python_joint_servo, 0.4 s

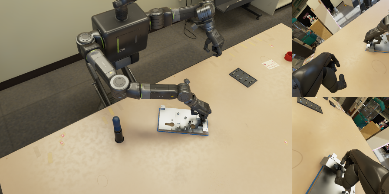R joints 90 0 -86 57 75 -50 7, 624 133 33, 3 1 -100, 63 78 3, 11, tips 17 29 107, 17 65 108, 6 44 74, -10 40 66, -21 39 59. L joints 104 75 -65 125 77 -94 56, 440 329 238, -1 -1 -100, -98 -18 1, 14, tips 17 -26 106, 17 -68 108, 7 -43 74, -10 -40 66, -22 -39 59. Torso joints 183. Base. Camera 1074 -503 1057, -54 35 -77, 54 84 0
right.servo_j([1.567, 0.002, -1.499, 0.991, 1.302, -0.870, 0.129])
right.gripper.move(0.011)
right.move_thumb(0.017, 0.029, 0.107)
right.move_index(0.017, 0.065, 0.108)
right.move_middle(0.006, 0.044, 0.074)
right.move_ring(-0.010, 0.040, 0.066)
right.move_little(-0.021, 0.039, 0.059)
left.servo_j([1.818, 1.316, -1.135, 2.179, 1.338, -1.641, 0.976])
left.gripper.move(0.014)
left.move_thumb(0.017, -0.026, 0.106)
left.move_index(0.017, -0.068, 0.108)
left.move_middle(0.007, -0.043, 0.074)
left.move_ring(-0.010, -0.040, 0.066)
left.move_little(-0.022, -0.039, 0.059)
torso.move(0.183)
base.move(0.000, 0.000, 0.000)

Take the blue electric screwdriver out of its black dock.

right.servo_j([1.607, 0.011, -1.472, 1.016, 1.316, -0.918, 0.139])
right.gripper.move(0.010)
right.move_middle(0.006, 0.043, 0.074)
right.move_ring(-0.010, 0.040, 0.065)
right.move_little(-0.021, 0.040, 0.059)
left.move_middle(0.007, -0.043, 0.073)
left.move_little(-0.021, -0.039, 0.058)
